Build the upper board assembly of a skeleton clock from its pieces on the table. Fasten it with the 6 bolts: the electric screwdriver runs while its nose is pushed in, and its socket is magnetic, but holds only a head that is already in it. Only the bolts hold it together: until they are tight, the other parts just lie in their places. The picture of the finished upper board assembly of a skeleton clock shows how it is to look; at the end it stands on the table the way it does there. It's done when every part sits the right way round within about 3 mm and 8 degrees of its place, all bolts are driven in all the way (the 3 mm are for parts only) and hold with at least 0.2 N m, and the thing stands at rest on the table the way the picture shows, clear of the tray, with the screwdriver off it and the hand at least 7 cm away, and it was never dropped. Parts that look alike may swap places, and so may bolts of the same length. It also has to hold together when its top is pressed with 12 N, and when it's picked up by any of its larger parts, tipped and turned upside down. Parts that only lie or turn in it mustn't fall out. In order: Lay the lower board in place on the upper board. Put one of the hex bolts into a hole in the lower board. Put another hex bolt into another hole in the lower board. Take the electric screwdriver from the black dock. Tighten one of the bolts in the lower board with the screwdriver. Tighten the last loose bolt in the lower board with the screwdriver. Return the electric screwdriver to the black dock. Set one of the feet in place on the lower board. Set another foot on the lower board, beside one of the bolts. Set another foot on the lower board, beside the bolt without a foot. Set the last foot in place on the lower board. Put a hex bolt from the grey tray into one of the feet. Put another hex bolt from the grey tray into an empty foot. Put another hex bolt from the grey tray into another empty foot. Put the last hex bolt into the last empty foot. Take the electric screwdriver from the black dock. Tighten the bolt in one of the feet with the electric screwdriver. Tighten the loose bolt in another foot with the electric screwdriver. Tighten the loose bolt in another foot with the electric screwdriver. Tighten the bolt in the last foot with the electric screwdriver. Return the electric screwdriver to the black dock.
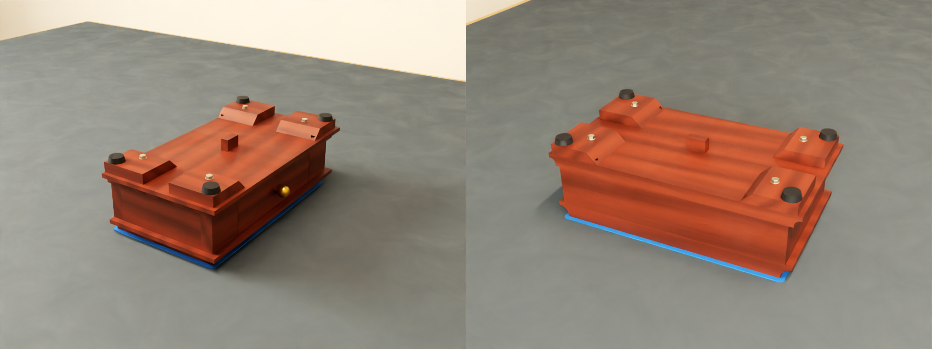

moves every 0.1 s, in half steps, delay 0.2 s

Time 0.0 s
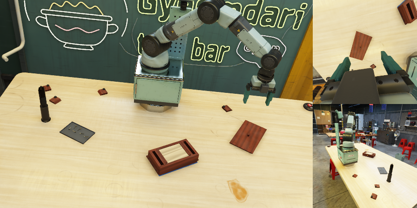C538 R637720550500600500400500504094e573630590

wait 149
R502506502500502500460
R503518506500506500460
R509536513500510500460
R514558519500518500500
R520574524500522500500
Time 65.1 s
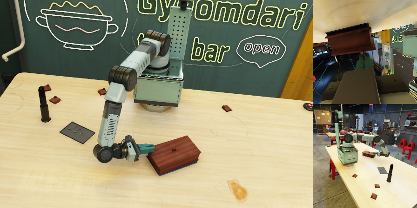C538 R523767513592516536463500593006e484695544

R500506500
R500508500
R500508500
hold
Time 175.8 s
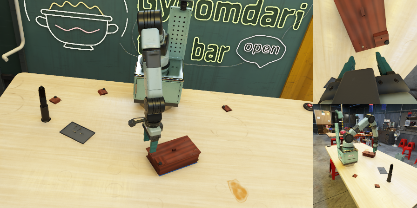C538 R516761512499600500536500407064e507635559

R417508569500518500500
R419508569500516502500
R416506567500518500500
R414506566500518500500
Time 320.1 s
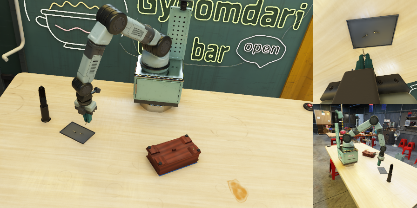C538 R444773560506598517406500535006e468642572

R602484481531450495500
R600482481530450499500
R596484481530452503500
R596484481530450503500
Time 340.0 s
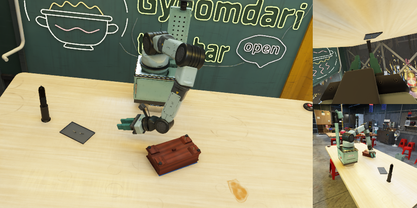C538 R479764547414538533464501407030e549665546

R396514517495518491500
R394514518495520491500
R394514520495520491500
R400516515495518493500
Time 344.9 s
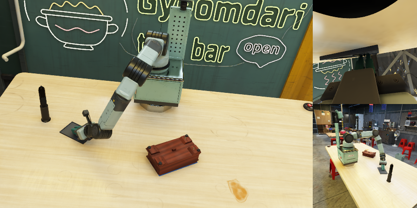C538 R425785554435553554437501423007e499683539

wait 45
R500490500
R500474498
R515454493496506496500
R537440485491518491500
R565442474483532484500
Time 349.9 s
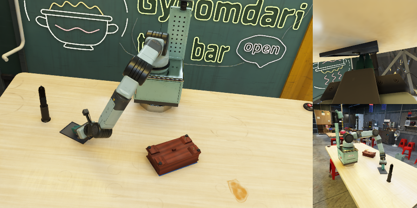C538 R425783553434553554437501422006e499680540

R585460468478542480500
R602474461472548477500
R610484458470552479500
R609488456468552481500
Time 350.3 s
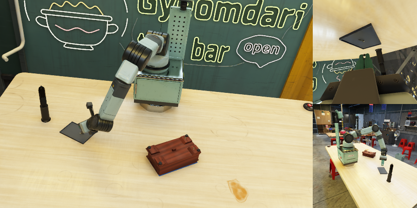C538 R437772549451565559423500436006e497665544

R607488452465552485500
R605488449463552489500
R605486445463552491500
R603486447462552495500
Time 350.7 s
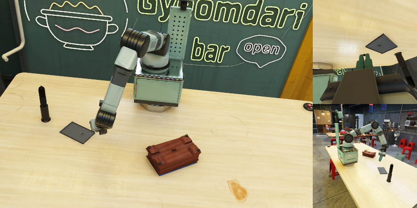C538 R459769540481582554405500467006e494654549

R601484447462552499500
R604482443462552502500
R599482445461552504500
R597484447463552509500
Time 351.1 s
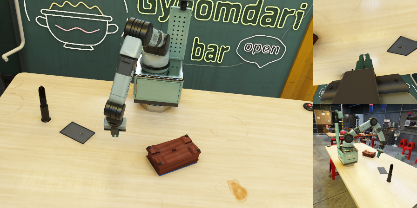C538 R481766529501594533400499504006e498644554

R595482448465550513500
R595482447466550517500
R591480448468550519500
R591482450470550521500
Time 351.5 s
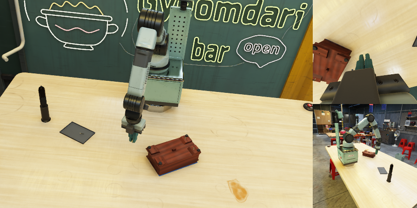C538 R502762518502600506409499541006e511635558

R593482454472550526500e661512523
R584488458476546526500
R572492458480542524500
R555502467484532521500
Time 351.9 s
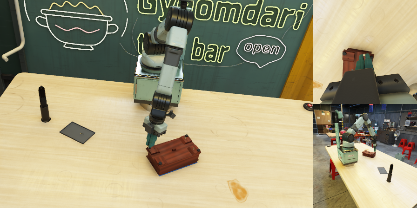C538 R520758508485598486429499570006e540634562

R544510476488524517500
R525522486493516511500
R519532492495512506500
R508534497
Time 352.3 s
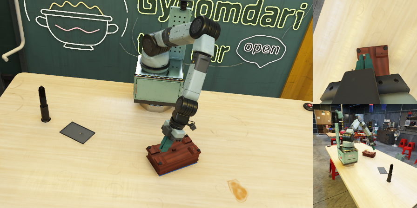C538 R533758502466592481449499586006e567644567

R502528500
R500518502
R500508500
hold
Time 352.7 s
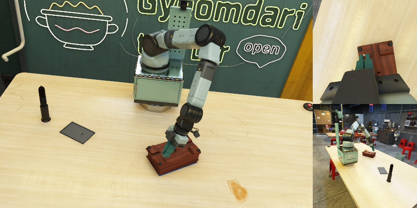C538 R535765501463591481453499588006e572652566

hold
hold
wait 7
R498504498
R498506496
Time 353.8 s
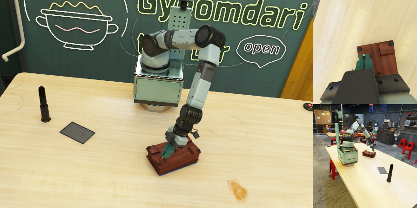C538 R535766501463591481453500588006e572652565

R498508498
R500506500
R500504500
R500504500
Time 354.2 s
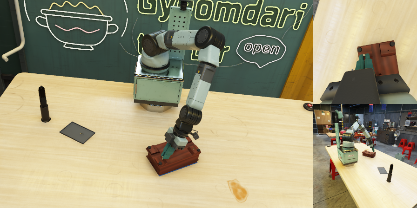C538 R535767500463591481453500588006e572653565

hold
R500502500
R500502500
hold
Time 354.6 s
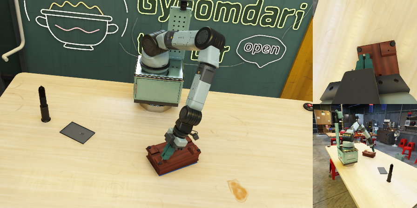C538 R535768500463591481453500588006e572654564

R500502500
R500502500
R500504500
hold
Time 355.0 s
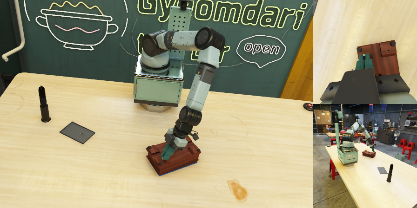C538 R535768500463591481453500588006e572654564

R500504500
R500504500
R500506500
R500506500
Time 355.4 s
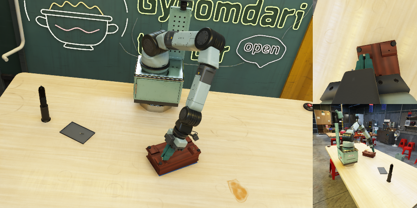C538 R535769500463591481453500588006e572654564

hold
R500504500
hold
R500502500
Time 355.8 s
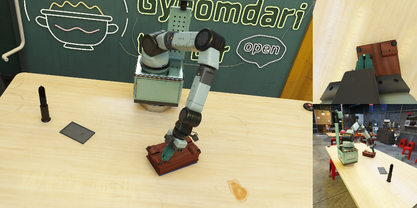C538 R535770500463591481453500588006e572655564

R500502500
hold
R500502500
R500502500
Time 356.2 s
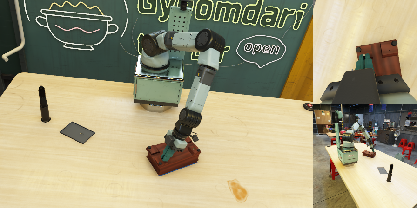C538 R535770500463591481453500588006e573655563

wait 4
Re510508503
R500502500500500500514
R500502500500500502512
hold
hold
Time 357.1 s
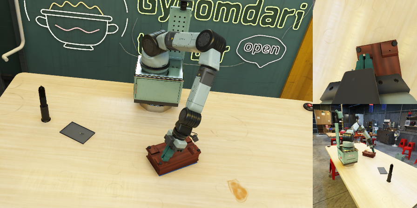C538 R535770500463591481453500588006e574656564

hold
hold
hold
hold
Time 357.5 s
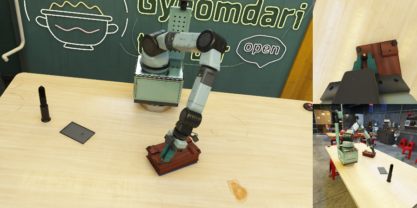C538 R535770500462591481453499588018e575657564

hold
hold
hold
hold
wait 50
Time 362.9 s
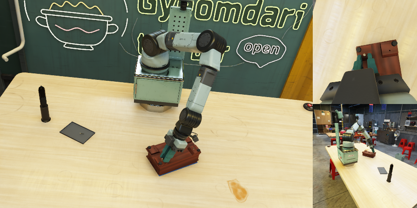C538 R535770500462591481453499588018e575657564

hold
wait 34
R500500500
R500488500
R496470500500498498512
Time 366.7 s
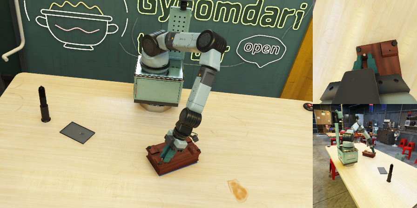C538 R535770500462591481453499588018e575657564

R479452508502484496500
R456446520504468496500
R431462532505450494500
R416488540507436493500
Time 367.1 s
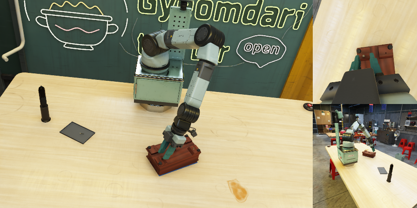C538 R532764501465591479447499585030e571651565

R410508542509432493500
R414516540509432495500
R416514540509432495500
R414510542509432495500
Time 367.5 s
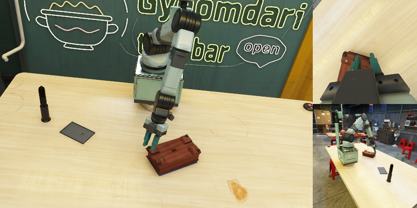C538 R515761509481594471415499553030e544635562

R416508542508436497500
R416512542510438499500
R416516544510438499500
R407518546510436501500
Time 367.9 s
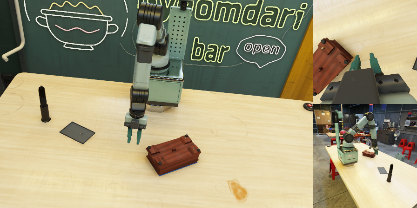C538 R498764518497596472400500507030e508631562

R405518548510434503500
R401516547510432503500
R403514549510432503500
R401514551510430505500
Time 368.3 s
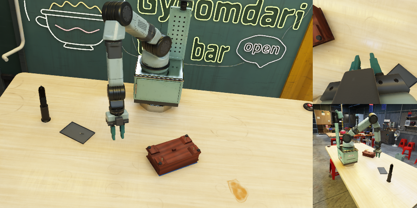C538 R479767527508598480408499460030e474636573

R401516553507428507500
R399516553505428509500
R399516553505428511500
R401516549505430511500
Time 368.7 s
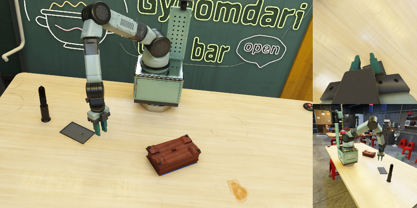C538 R458770537511599491439500421030e449647592

R410518542503434508500
R422526537501444508500
R439534531501456508500
R460542520501470506500
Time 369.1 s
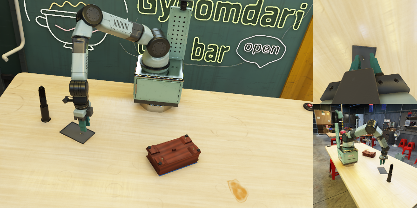C538 R439774546508600498484500401030e440656604

R477542512500484504500
R489536505500492502500
R496524502
R500510498500500500500
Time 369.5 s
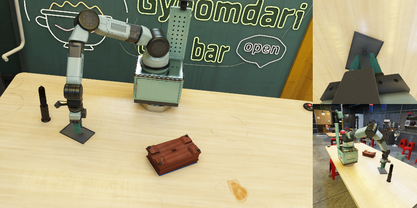C538 R431782550504600500503500400030e436663606

R500502500
R500500500
hold
hold
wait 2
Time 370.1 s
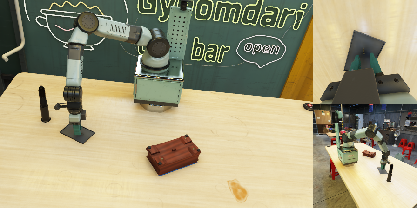C538 R431784550504600500503500400030e436665605

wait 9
R500502500500500500483
R498504500
R498506502500498500500
R498508502
R500510500
R500512500
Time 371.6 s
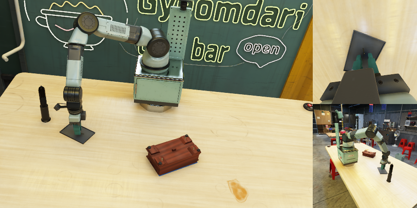C538 R430785550504600500504500400014e435666605

R500510500
R500506500
R500504498
R500504500
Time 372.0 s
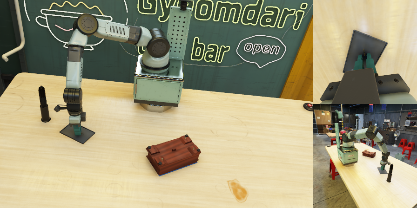C538 R430787551504600500504500400013e435667605

R500504500
R500504500
R500500500
hold
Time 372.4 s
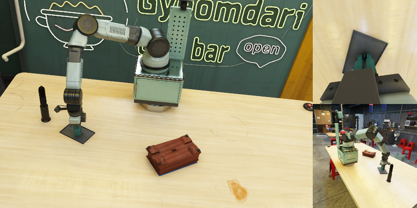C538 R430788551504600500504500400013e435668604

hold
hold
hold
R500500500500500500487
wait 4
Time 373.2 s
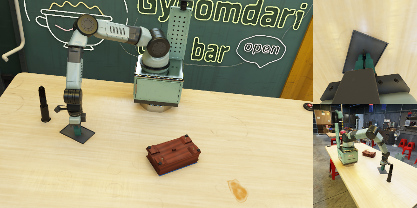C538 R430788551504600500504500400007e435668604

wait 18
R500496500
R500480500
R504462498500504502500
R517442493501520510500
R533436487502536518500
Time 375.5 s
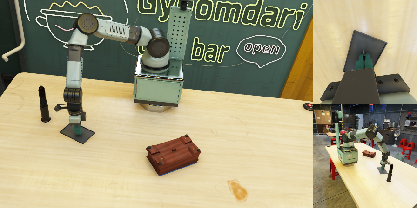C538 R430785551504600500504500400006e435667605

R546448480506550527500
R556466477509558531500e586432397
R562478478513562531500
R564480480515564532500
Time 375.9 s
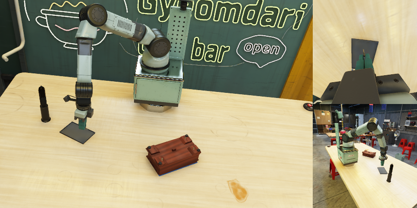C538 R438774547489599503476500403006e445651596

R566482482518562528500
R568482482522562526500
R570482484526564524500
R572482485528564521500e544536434
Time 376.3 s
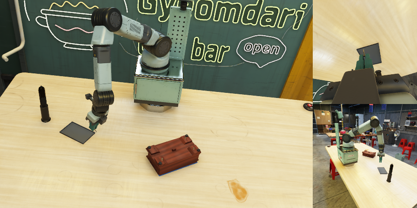C538 R451770544474594522436500423006e463645575

R574482483529562517500
R576482481531562513500
R580482481533562511500
R580480481533564507500e518564457
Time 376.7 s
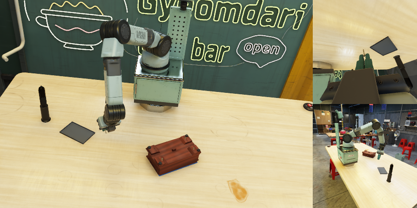C538 R466766540477583551409500459006e473651561

R578480481534562501500
R580480479534564497500
R580482477535562495500
R581482475533562491500
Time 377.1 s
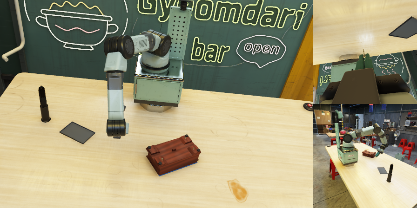C538 R483762536503566575400500503006e478664552

R581482473531562487500
R581480471530564485500
R581478469528564480500
R579480469524562478500e460532516
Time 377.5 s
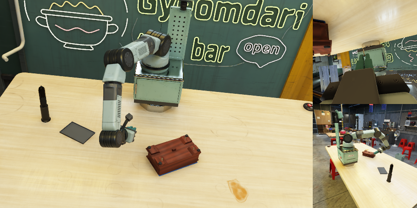C538 R500757531541546579411500546006e479676548

R573490469522560476500
R565502472518554478500
R551522475512544481500
R534534481507532489500
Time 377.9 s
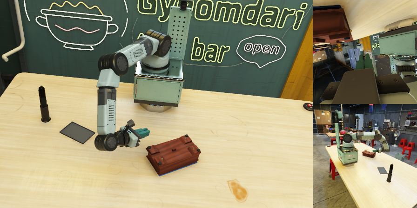C538 R517754525576524560438500578006e473683550

R515536491503518494500
R504526498500506498500
hold
R500504500
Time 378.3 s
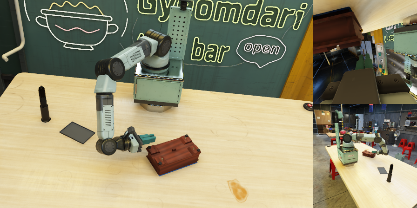C538 R523760522587516546453500588006e469691552

hold
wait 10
R501500494
R503502490
R505502488
